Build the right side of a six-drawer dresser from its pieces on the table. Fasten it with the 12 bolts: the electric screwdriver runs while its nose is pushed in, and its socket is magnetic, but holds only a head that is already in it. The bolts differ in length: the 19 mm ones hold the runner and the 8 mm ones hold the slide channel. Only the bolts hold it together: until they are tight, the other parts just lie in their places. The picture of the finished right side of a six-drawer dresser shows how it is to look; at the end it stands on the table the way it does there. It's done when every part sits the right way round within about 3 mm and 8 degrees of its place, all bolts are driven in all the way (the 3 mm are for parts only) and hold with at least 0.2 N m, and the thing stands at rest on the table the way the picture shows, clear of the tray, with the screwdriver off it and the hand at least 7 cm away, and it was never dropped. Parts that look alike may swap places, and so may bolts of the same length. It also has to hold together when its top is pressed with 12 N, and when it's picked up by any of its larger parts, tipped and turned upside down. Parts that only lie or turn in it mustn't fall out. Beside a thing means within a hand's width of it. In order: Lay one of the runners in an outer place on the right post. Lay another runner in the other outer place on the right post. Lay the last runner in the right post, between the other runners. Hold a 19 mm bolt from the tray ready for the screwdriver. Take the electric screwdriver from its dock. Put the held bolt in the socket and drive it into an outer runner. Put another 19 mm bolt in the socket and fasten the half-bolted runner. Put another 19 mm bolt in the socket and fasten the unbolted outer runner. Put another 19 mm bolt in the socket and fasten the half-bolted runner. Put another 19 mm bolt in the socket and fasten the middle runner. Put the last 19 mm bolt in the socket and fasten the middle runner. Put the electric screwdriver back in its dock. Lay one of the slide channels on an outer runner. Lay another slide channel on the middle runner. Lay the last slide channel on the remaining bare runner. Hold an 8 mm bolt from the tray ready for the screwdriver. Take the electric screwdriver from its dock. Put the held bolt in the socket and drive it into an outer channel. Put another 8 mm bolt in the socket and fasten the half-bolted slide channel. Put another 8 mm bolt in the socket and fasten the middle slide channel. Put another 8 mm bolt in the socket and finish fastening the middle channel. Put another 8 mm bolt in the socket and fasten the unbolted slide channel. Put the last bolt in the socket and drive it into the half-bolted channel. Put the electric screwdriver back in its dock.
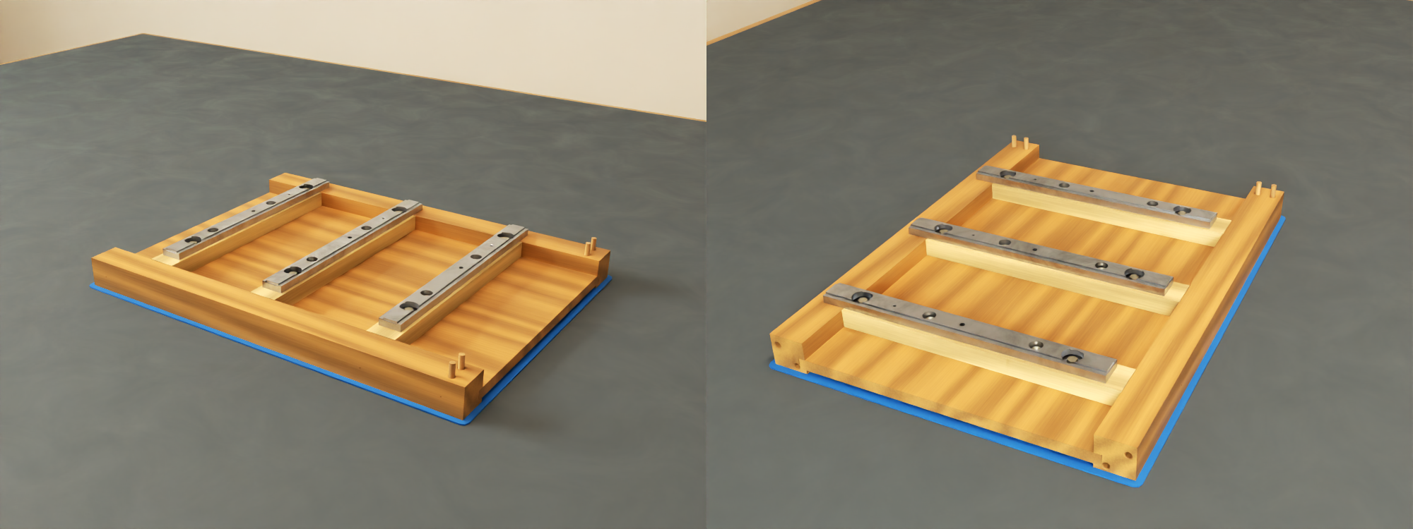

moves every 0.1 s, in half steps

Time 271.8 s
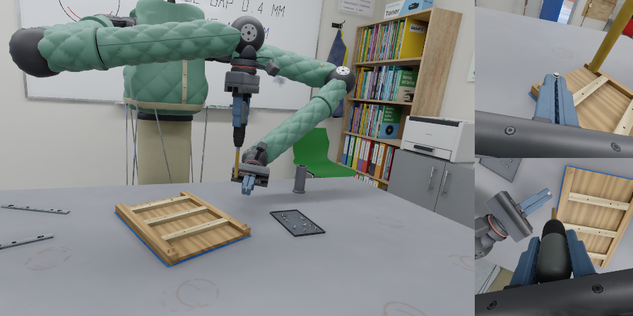C513 R509522437500600500457500410031e383485437 L513567435485516402401497514002e603484551

R529516491
R504516498
hold
hold
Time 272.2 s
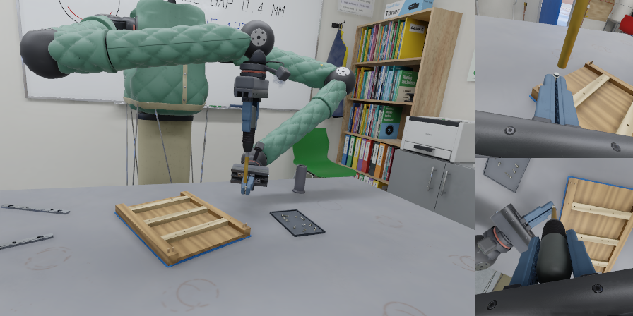C513 R512525435500600500457500410031e386485438 L513567435485515402401500515002e602484551

R498496501
hold
hold
L498496501497500499500
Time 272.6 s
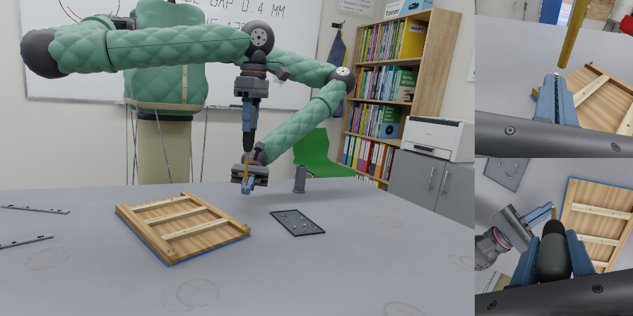C513 R513525435500600500457500410031e387485438 L513567435486515402401499515002e602484551

hold
L496496502500500500500
hold
hold
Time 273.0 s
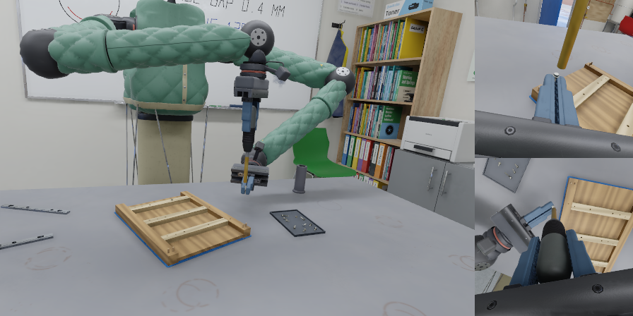C513 R513525435500600500457500410031e387485438 L513566435486515402401500515002e602484551

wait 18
R501496502
R503498501
R501506502
R499512503
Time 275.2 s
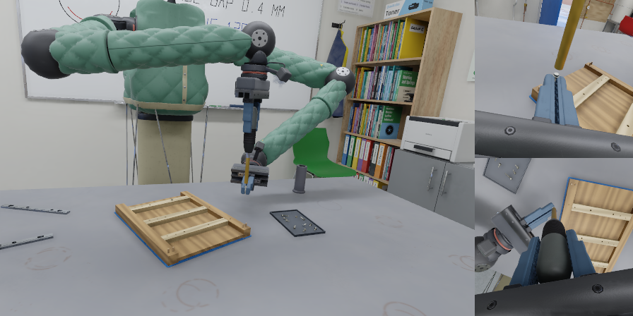C513 R513526435500600500457500410031e387486438 L513566435486515402401499515002e602484551

R497508504
R498500501
R496498502
hold
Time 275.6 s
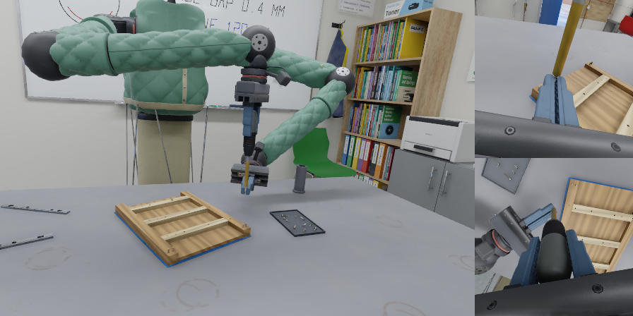C513 R513528435500600500457500410031e387487438 L513567435486515402401500515002e602484551

R496498502
hold
R498498501
hold
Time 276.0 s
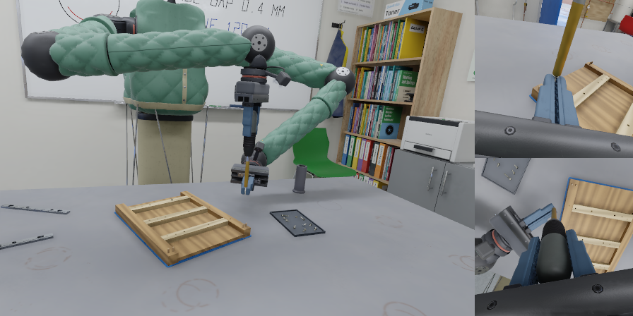C513 R513528435500600500457500410031e387487438 L513567435486515402401499515002e602484551

hold
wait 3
Re509486496
Le495502489
hold
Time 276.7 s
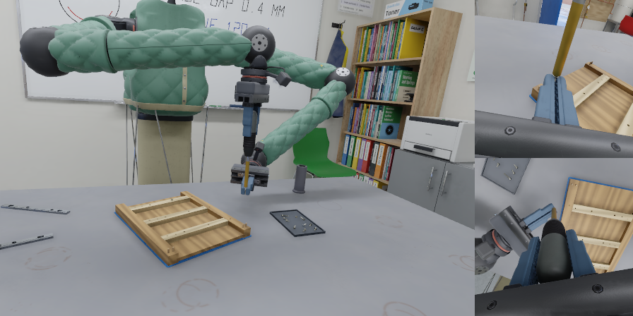C513 R513528435500600500457500410031e387484437 L513567435486515402401499515002e603484551

hold
R496498502500500500500
hold
hold
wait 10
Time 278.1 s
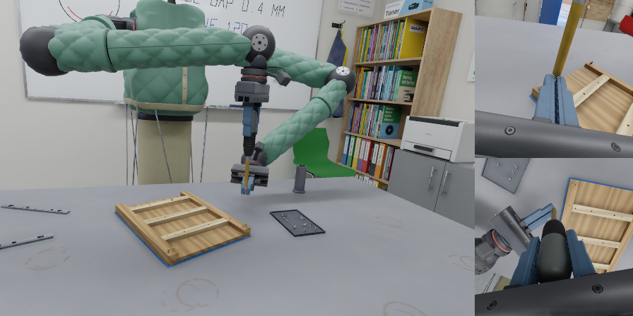C513 R513528435500600500457500410031e387484437 L513567435486515402401500515002e602484551

R497498504500492500500
R497498504500472500500
R496496502500454500500
R496496502500446500500
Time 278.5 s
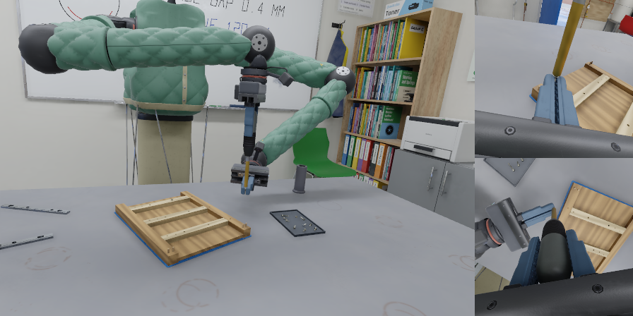C513 R513528435500600500479500402031e387483437 L513567435486515402401500515002e602484551

R498496501500444500500
R498498501500442500500
R496498502500444500500
R497496504500444500500
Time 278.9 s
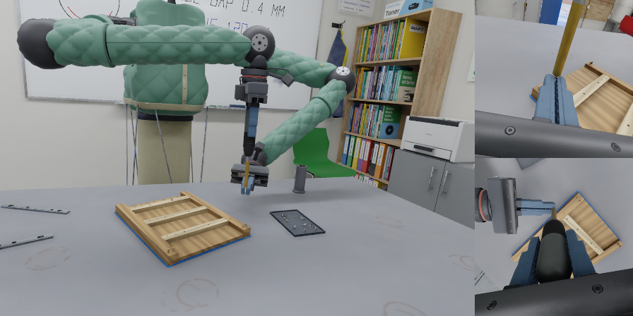C513 R513528435500600500521500402031e387480436 L513567435486515402401500515002e602484551

R497496504500444500500
R497496504500444500500
R496496502500450500500
R498494501500472500500
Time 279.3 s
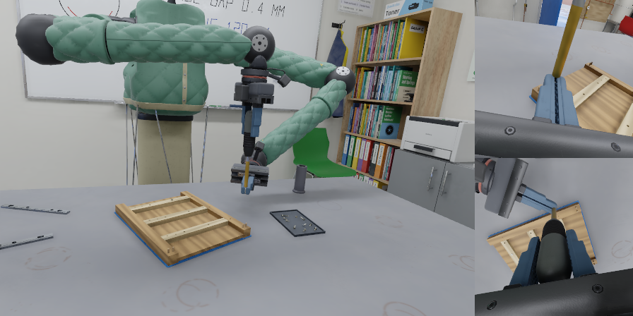C513 R514528436500600499555499417031e386478436 L513566435486515402401500515001e602484551

hold
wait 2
R496496502
hold
hold
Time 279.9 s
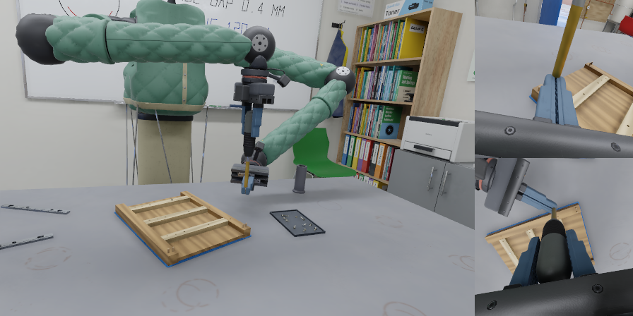C513 R514528436500600500556500417031e386478436 L513566435486515402401500515001e602484551

R496496502
R496498502
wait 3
R498498501
hold
hold
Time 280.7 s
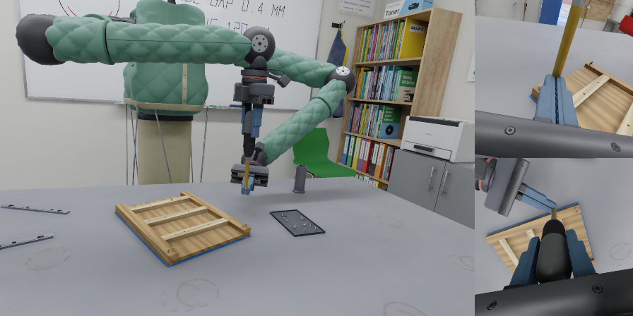C513 R514529436500600500556500417031e387478436 L513567435486515402401500515001e602484551

hold
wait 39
L498492501
L499492503500500500514
L497494504500500500508
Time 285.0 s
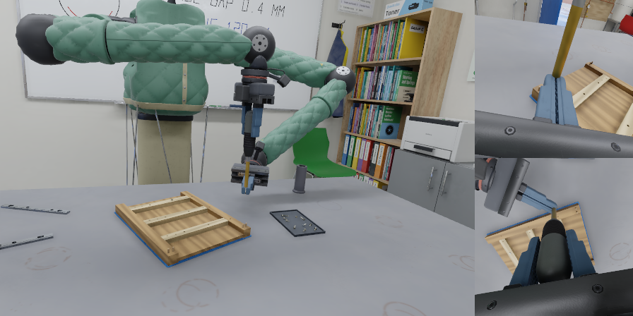C513 R514528436500600500556500417031e386478436 L513566435486515402401499515001e603483551

L496494502
hold
hold
hold
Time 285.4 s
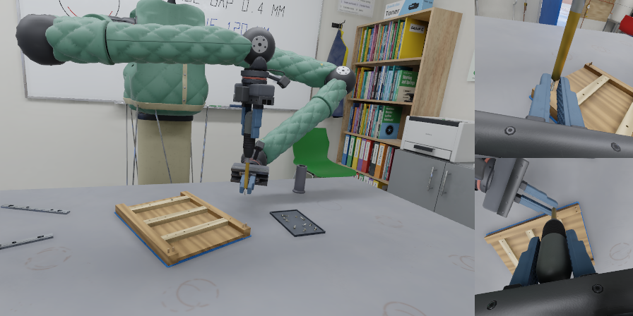C513 R514529435500600499556500417031e387478436 L513566435486515402401499515010e603483551

L498494514
L498488538
R489496496 L478478552
R475500485 L440466546497500499497e494502487
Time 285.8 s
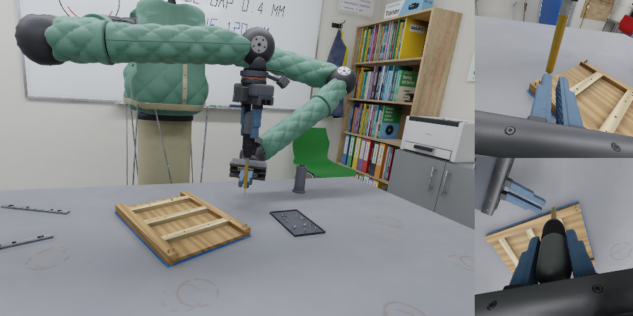C513 R513529435500600499556500417031e386478436 L510563443486515402401499514008e604483555

R449502486 L409460528
R420508496 L396460519500500500505e471510443
R404510508 L418470515507498514500
R402510513 L457484507520492546500
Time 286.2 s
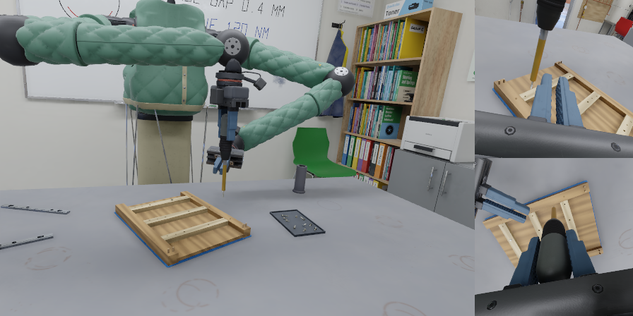C513 R496532434500600499556499417031e371479435 L492556446486517403401491513008e600485546

R403510520 L492496502528484573500e506522522
R404510521e414506505 L513504498533480584500
R401510520 L522506494534476586500
R398510518 L525510492535472583500
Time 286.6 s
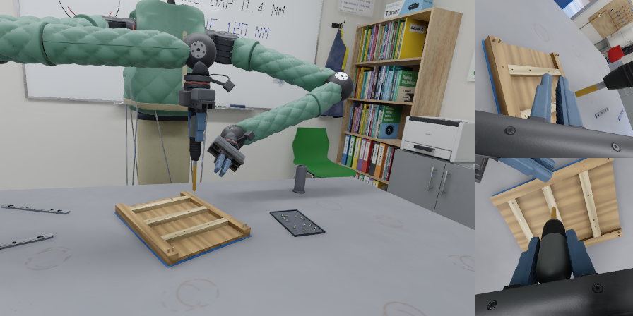C513 R476535438500600499556499417031e351480436 L495558445486532406424436489008e602489553

R393514518503500501500 L527512492535468583500e507518534
R396512514 L528510493534464581500
R403510515 L529508495532462578500
R407512518 L531510494534458577500
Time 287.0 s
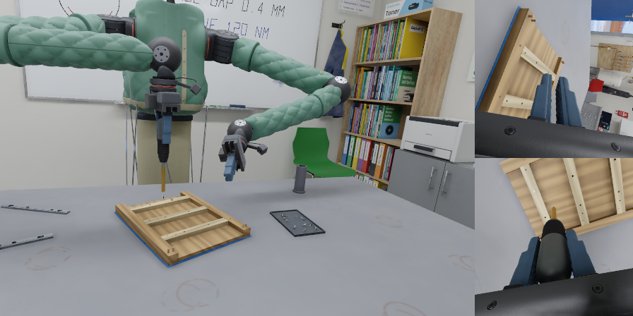C513 R454538441500600500556500417031e330481441 L501560443487547413480413456008e604493562

R425516516 L530508493533456575500e502512514
R455524508 L530510493533452573500
R481524502 L532510493532448571500
R495512503 L532510493534444570500e497516508
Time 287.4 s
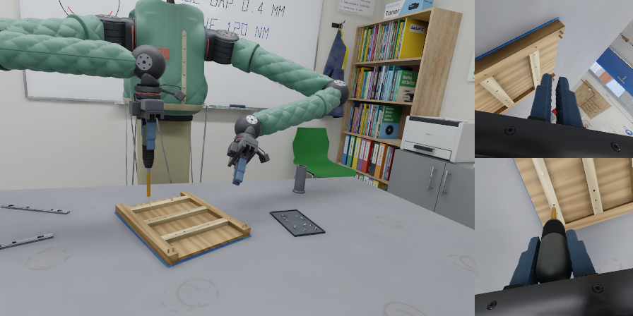C513 R446543443500600500556500417031e320482445 L508563442489561422544432441008e605497567

L532508493532444567500
L532508493530440563500
L531510494531438561500e492522497
L529508495530436559500
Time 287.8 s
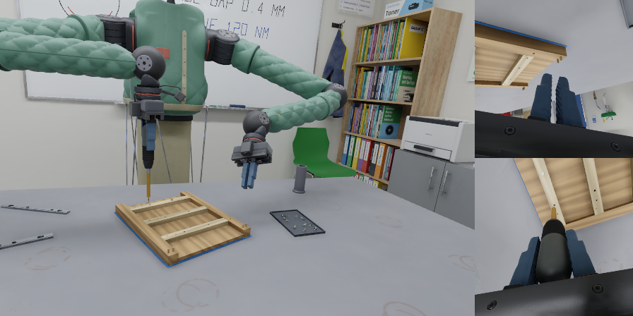C513 R446543443500600500556500417031e319483445 L515565440490573433590478462008e604500569

L530508493529432557500
L530508493529430552500e486524489
L532508493531426552500
R498496501 L531504494529424546500
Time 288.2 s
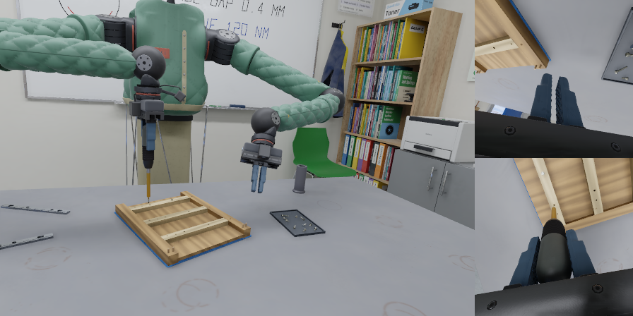C513 R446543443500600500556500417031e319483445 L523568438492583446597519514008e602505569

L531506496528422544500e483528484
L531506496526422541500
L533506495528418540500
L531506496526418536500e478526477
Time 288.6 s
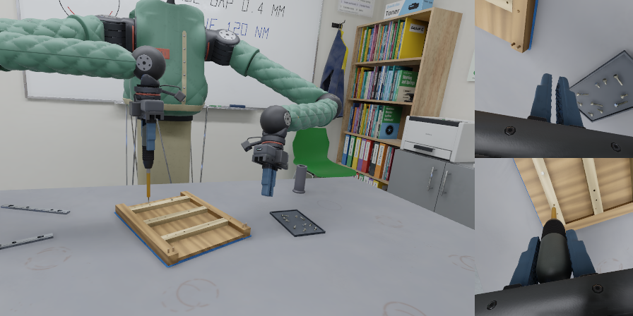C513 R446543443500600500556500417031e319483445 L530570437494591459563535570008e600511567

L532506493525416530500
L531506496526414527500
L530506497525412526500e473528471
L531504494524410522500
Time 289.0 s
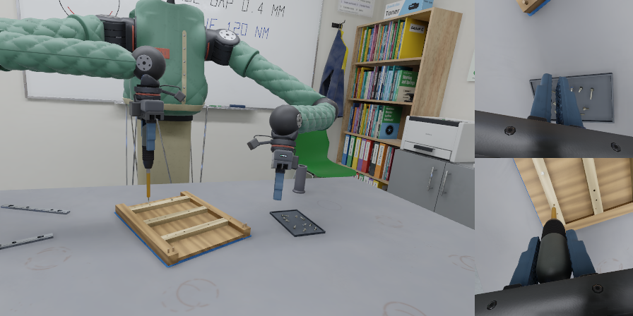C513 R446543443500600500556500417031e319483445 L536571436496597475500525597008e596516564

L531506494524412517500
L530508497524412513500e472524465
L531506496522410509500
L533502495523408507500
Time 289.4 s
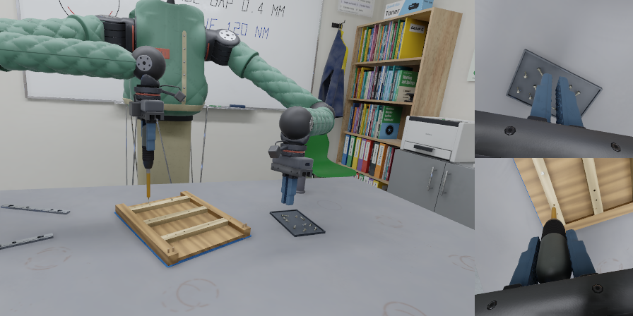C513 R446543443500600500556500417031e319483445 L543573435498600490438507578008e591520559

L528502498520418504500e471518463
L517502499513444500500
L508500498508464498500e472524478
L505500497505472497500e438574485
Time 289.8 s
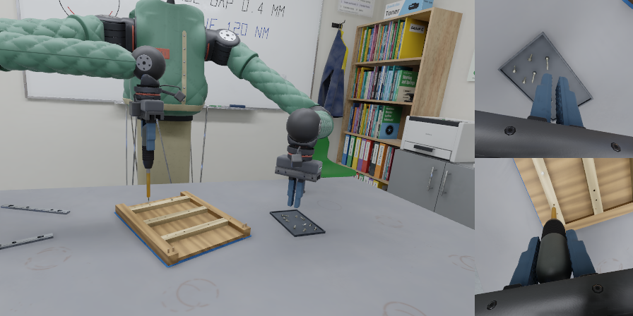C513 R446543443500600500556500417031e319483445 L547574434500600499413500549008e587524555

L504502500505474497500e404614488
L505506502505472497500e387618485
L508510503505476497500e399590484
L508526503505486497500
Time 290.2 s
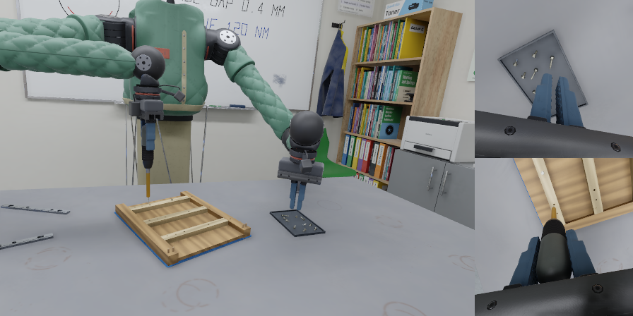C513 R446543443500600500556500417031e319483445 L548576434500600504405498532008e567546555

L507532501
L504518500499498498500
hold
hold
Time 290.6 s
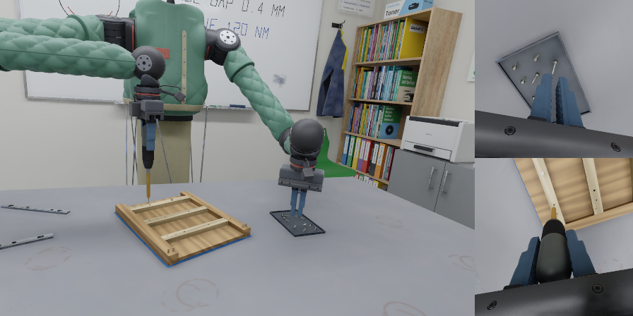C513 R446543443500600500556500417031e319483445 L549580434500600504405499530008e565548555

hold
hold
hold
hold
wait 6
